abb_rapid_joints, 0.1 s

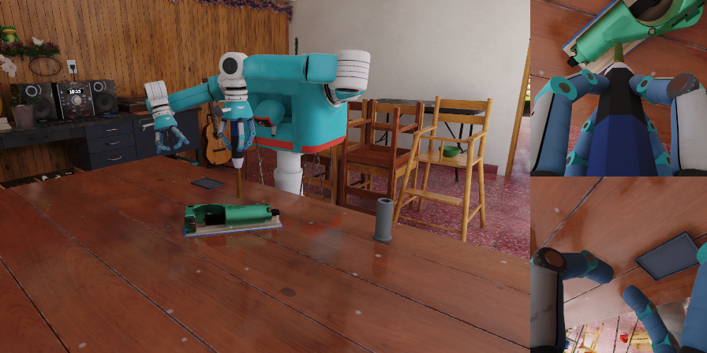R joints 52 56 -37 116 -92 94 62, 413 -209 919, -1 29 -96, -100 -1 1, 16, tips 0 -15 111, 92 0 112, 0 15 111, -97 0 108. L joints 91 55 -71 102 -81 92 36, 459 182 993, 1 -1 -100, 86 -51 2, 25, tips 0 21 122, 19 0 123, 0 -17 122, -19 0 123. Torso joints 401. Base. Camera 1146 901 1216, -71 -64 -30, -67 75 -2
T_ROB_R: MoveAbsJ [51.5,56.0,-36.6,115.7,-92.5,94.3,61.8], vmax, fine, tool0;
T_ROB_R: g_MoveTo 16.0;
T_ROB_R: Set_thumb [0.0,-14.9,110.9];
T_ROB_R: Set_index [92.1,0.0,112.1];
T_ROB_R: Set_middle [0.0,14.5,111.1];
T_ROB_R: Set_ring [-96.6,0.0,108.0];
T_ROB_L: MoveAbsJ [90.8,55.2,-70.6,102.4,-80.6,92.0,35.9], vmax, fine, tool0;
T_ROB_L: g_MoveTo 24.6;
T_ROB_L: Set_thumb [0.0,20.7,122.1];
T_ROB_L: Set_index [19.3,0.0,122.7];
T_ROB_L: Set_middle [0.0,-17.2,122.2];
T_ROB_L: Set_ring [-18.7,0.0,122.6];
Set_torso [400.8];
Set_base [0.0,0.0,0.0];

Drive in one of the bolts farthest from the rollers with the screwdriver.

T_ROB_R: MoveAbsJ [51.6,56.0,-36.5,115.7,-92.4,94.3,61.9], vmax, fine, tool0;
T_ROB_R: Set_thumb [0.0,-14.1,110.9];
T_ROB_R: Set_index [96.1,0.0,108.2];
T_ROB_R: Set_middle [0.0,13.9,111.0];
T_ROB_R: Set_ring [-96.6,0.0,108.1];
T_ROB_L: MoveAbsJ [88.6,63.5,-69.0,112.3,-78.9,91.6,37.4], vmax, fine, tool0;
T_ROB_L: g_MoveTo 9.8;
T_ROB_L: Set_thumb [0.0,-6.3,105.1];
T_ROB_L: Set_index [-17.7,1.0,94.6];
T_ROB_L: Set_middle [0.0,17.8,96.1];
T_ROB_L: Set_ring [18.3,1.0,93.6];
